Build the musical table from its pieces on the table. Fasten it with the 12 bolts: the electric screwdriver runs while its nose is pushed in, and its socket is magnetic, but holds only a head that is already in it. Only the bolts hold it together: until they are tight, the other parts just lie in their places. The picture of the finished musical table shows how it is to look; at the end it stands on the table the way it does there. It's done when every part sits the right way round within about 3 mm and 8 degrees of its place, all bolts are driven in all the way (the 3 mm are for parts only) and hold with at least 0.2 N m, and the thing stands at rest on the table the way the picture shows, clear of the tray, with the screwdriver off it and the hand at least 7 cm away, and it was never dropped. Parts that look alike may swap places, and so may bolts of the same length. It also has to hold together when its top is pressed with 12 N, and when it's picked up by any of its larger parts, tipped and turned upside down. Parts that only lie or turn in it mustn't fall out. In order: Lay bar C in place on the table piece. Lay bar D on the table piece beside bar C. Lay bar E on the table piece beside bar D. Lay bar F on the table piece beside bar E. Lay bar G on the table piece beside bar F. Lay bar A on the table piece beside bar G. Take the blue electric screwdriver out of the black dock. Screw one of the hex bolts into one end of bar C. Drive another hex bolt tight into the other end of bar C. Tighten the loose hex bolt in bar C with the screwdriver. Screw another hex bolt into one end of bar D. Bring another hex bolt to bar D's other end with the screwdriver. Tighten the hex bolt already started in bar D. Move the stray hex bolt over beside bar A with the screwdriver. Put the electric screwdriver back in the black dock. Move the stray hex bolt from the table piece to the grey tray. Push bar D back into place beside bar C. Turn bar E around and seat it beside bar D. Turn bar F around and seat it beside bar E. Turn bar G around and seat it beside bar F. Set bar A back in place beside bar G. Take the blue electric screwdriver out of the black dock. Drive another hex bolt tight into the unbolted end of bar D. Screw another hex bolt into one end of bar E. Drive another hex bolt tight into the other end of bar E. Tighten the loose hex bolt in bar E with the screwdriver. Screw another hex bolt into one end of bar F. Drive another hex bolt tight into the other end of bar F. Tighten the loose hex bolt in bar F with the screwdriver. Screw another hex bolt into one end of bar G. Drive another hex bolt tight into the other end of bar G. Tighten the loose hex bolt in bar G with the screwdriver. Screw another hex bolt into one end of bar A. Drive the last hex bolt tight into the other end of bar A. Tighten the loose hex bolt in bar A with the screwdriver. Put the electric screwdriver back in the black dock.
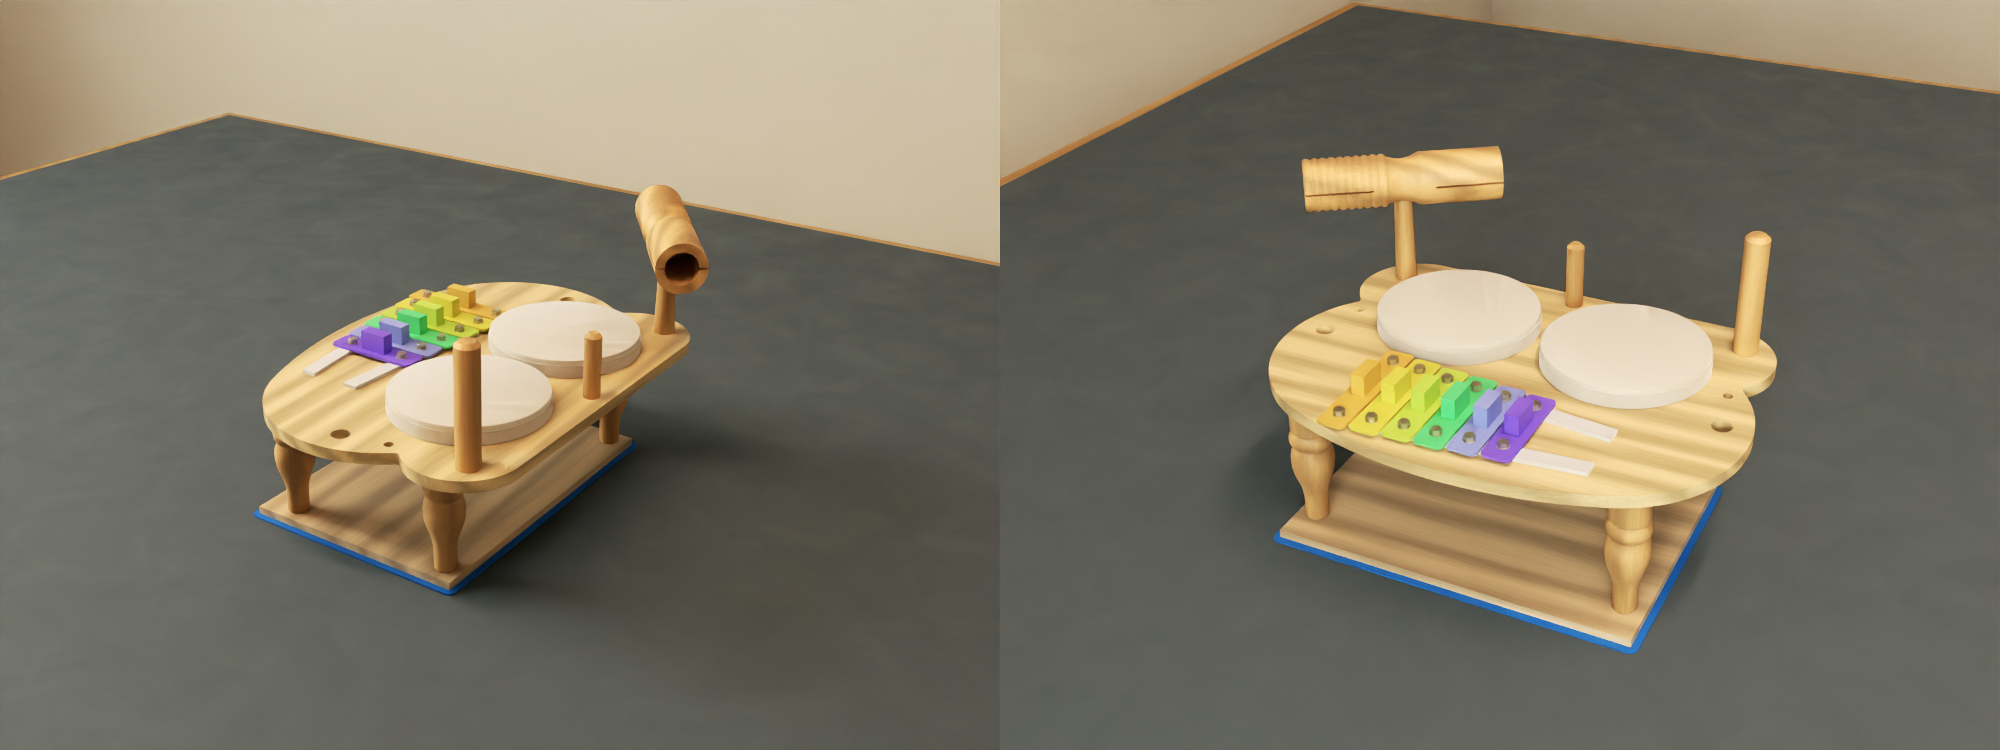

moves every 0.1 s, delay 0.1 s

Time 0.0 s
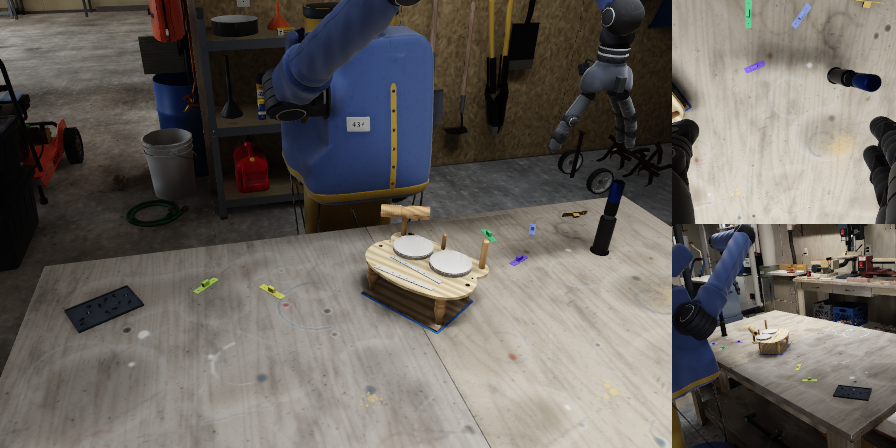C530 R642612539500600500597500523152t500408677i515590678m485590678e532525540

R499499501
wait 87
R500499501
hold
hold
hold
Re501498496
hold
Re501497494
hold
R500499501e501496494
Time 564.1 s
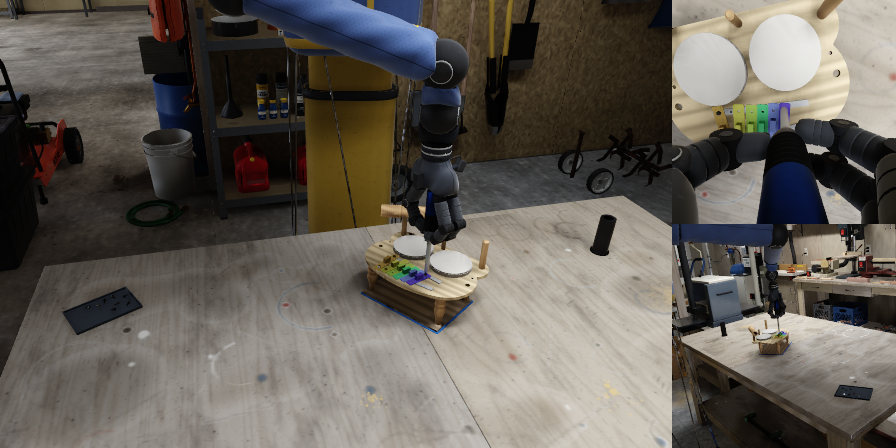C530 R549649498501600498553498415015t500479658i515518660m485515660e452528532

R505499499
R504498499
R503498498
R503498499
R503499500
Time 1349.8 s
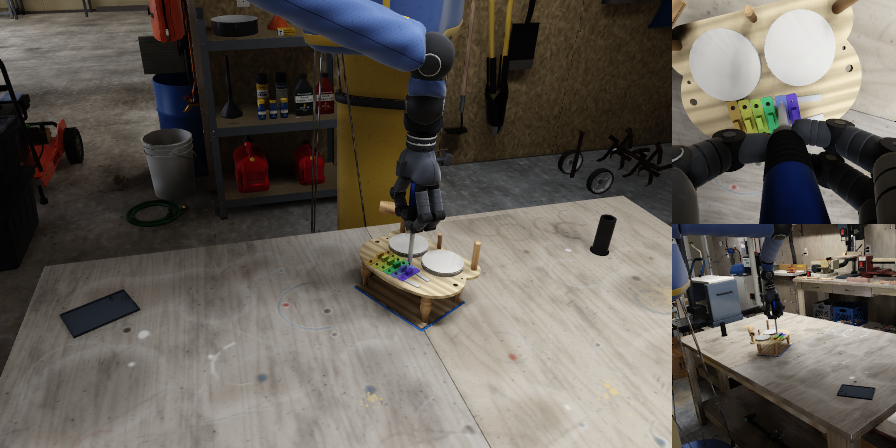C530 R540648505497600495544497410010t500482657i515515659m485513659e446519529

R501502501
hold
R501500501
R500499500
R500500500m500491495
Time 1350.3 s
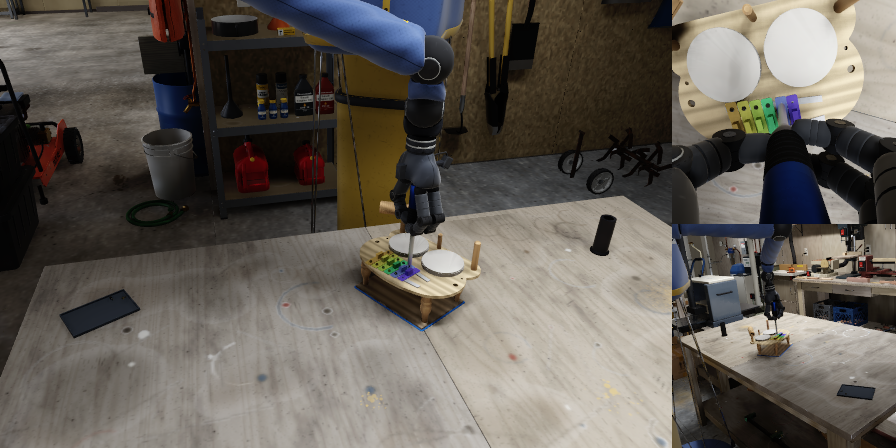C530 R540649505497600495544497410010t500482657i515515659m485513659e446520529

hold
R501498501
hold
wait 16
R502499501
R503499501
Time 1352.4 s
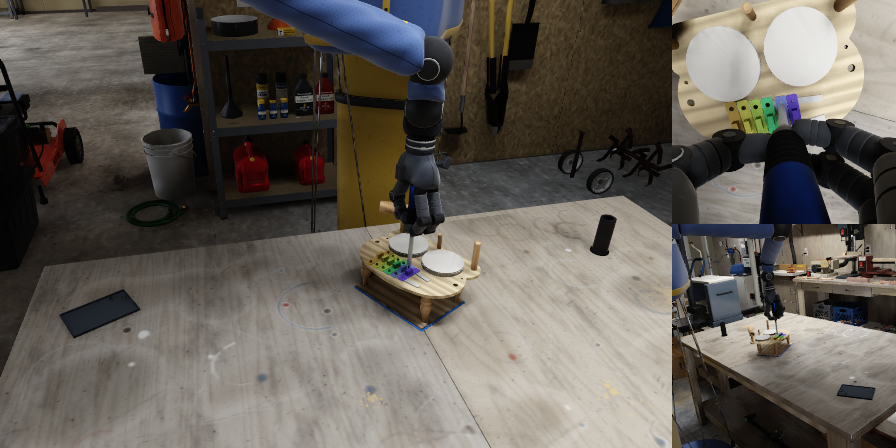C530 R540649505497600494544496410010t500482657i515515659m485513659e446520529

hold
R502500502
hold
R500499502
hold
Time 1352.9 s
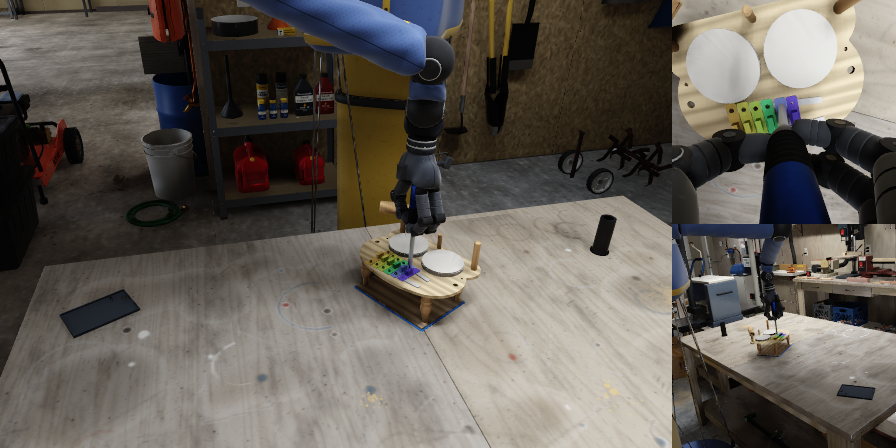C530 R540650505497600494544496410010t500482657i515515659m485513659e447520529

R500499501
R500499500
hold
R501499500
hold
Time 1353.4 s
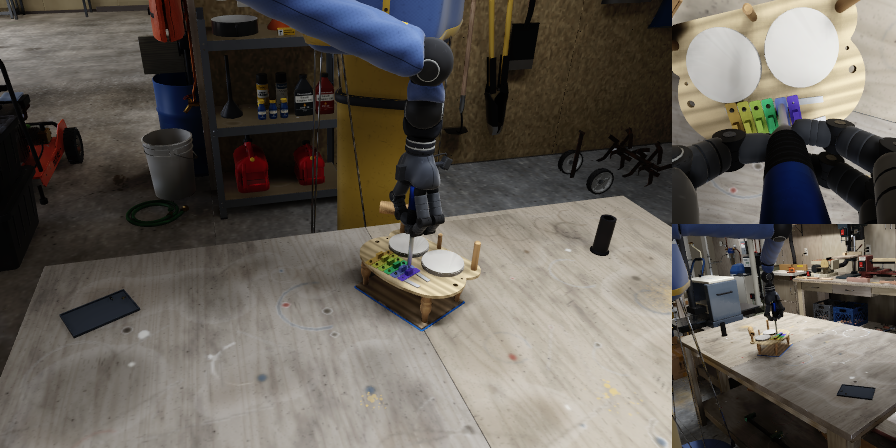C530 R540650505497600495544497410010t500482657i515515659m485513659e446521529

R501499500
R501500501
hold
hold
hold
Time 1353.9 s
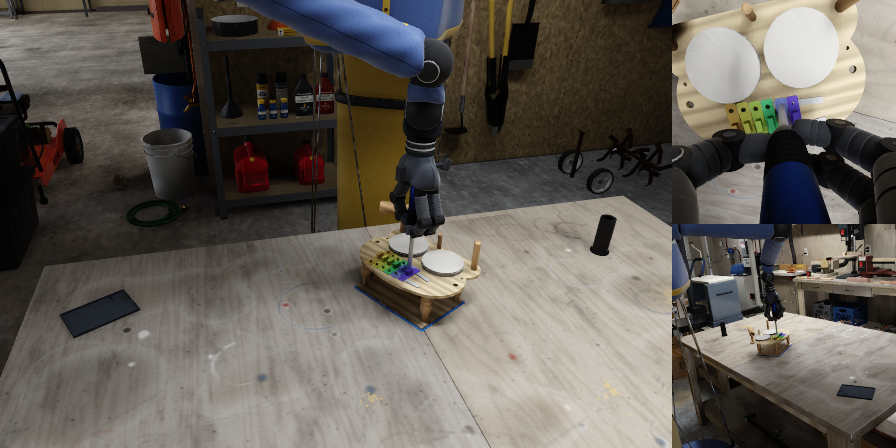C530 R540650505497600495544497410010t500482657i515515659m485513659e446521529

hold
Re486557514
hold
hold
R500501501499500501500
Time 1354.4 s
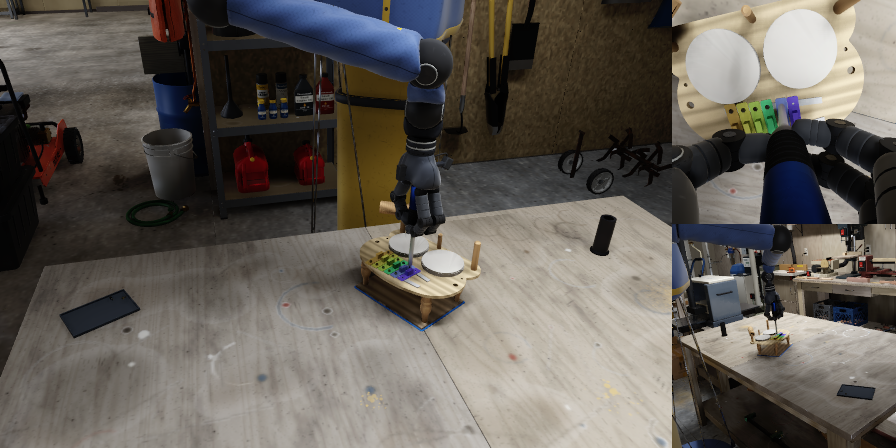C530 R540650505497600495544497410010t500482657i515515659m485513659e443533532

hold
R502498501
hold
hold
hold
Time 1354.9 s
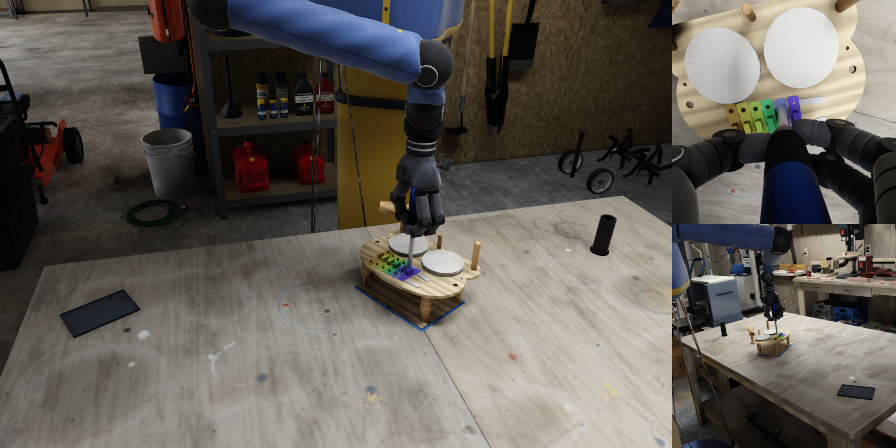C530 R540650505496600494544496410010t500482657i515515659m485513659e443535533

hold
hold
hold
hold
hold
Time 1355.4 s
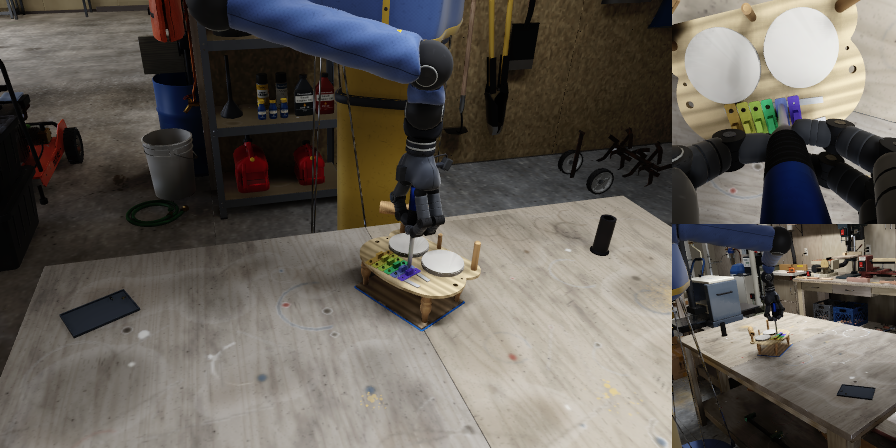C530 R540650505497600494544496410010t500482657i515515659m485513659e443535533

hold
hold
Re501494498
R500497502e501489497
Re502487497
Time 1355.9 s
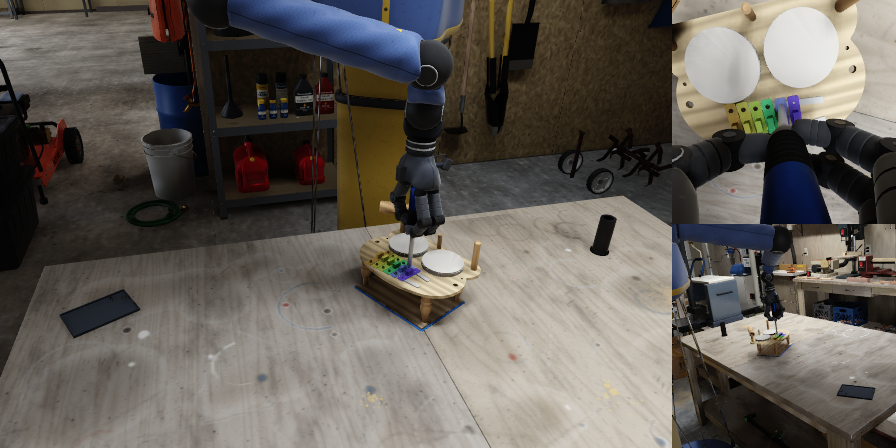C530 R540650505497600494544496410010t500482657i515515659m485513659e443533532

Re503488497
R501500501e503489497
R501502501e503490497
R501502500e504490497
R501503500e504492498
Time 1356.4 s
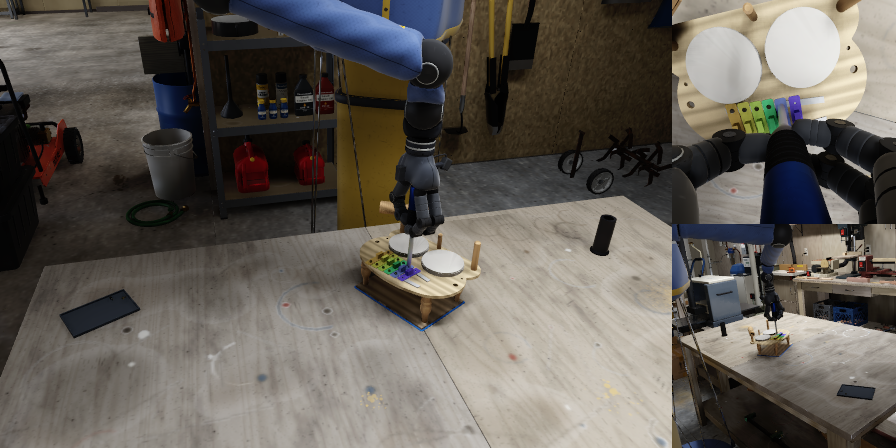C530 R540651506497600494544496410009t500482657i515515659m485513659e444527531

R501504500
R502504500
R502503501
hold
R501502502
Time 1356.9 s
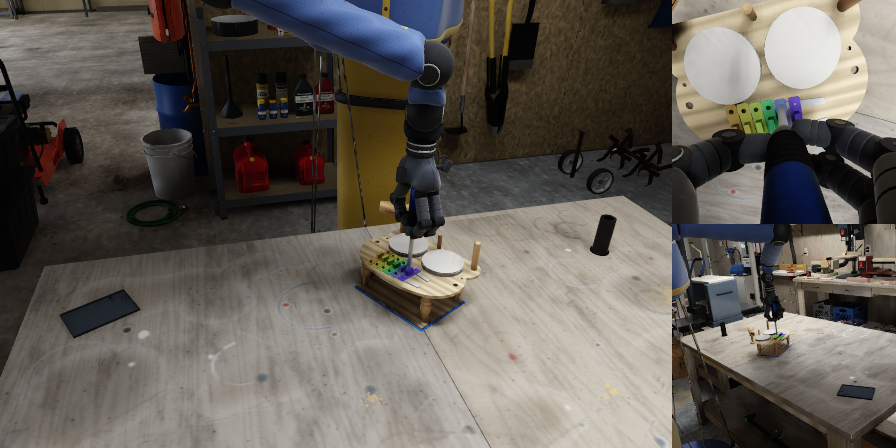C530 R540651506496600495544497410009t500482657i515515659m485513659e446525530

R500502502
hold
hold
R500502501m500492496
hold
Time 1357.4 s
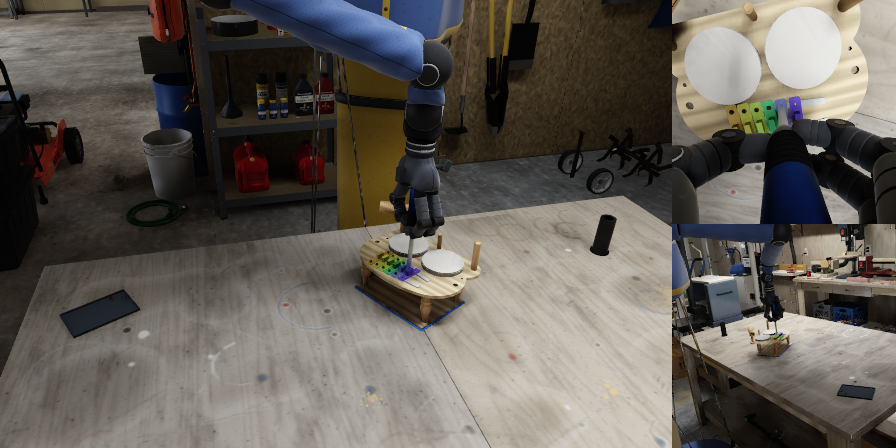C530 R540651506496600494544496410009t500482657i515515659m485513659e445525530

R500502500
hold
hold
R501502501
hold
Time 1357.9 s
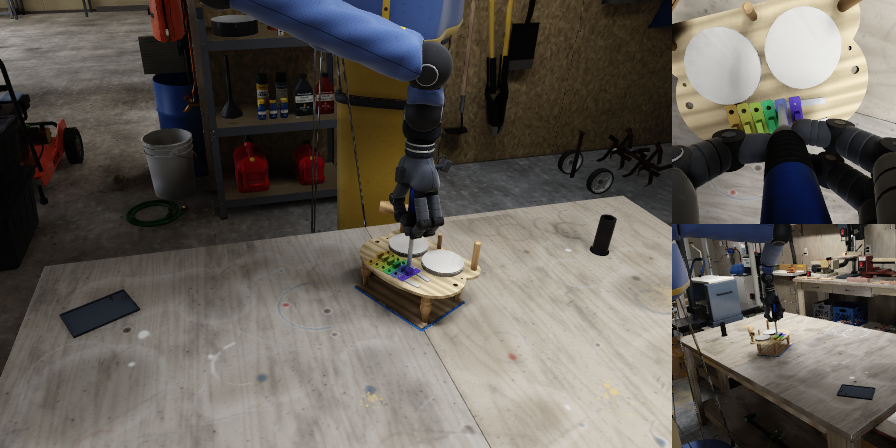C530 R540652506497600494544496410009t500482657i515515659m485513659e445525530

hold
hold
hold
hold
hold
